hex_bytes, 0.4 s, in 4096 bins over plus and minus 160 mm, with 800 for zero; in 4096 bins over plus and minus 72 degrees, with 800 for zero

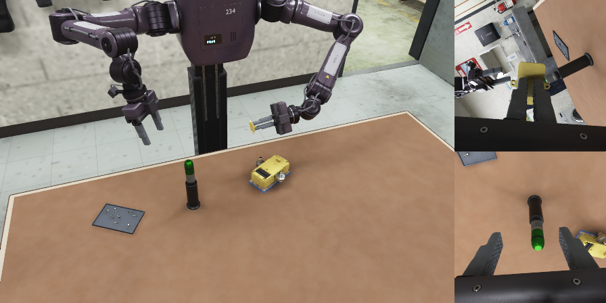R -232 682 883, 24 97 -9, 37 0 93, 68. L 97 785 1058, -95 14 -28, 26 85 -46, 7. Base. Camera 1736, -1 65 76, 100 1 0

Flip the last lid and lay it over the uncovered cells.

80080080080080080061A7D68B182D7618CAB92FFF800800800
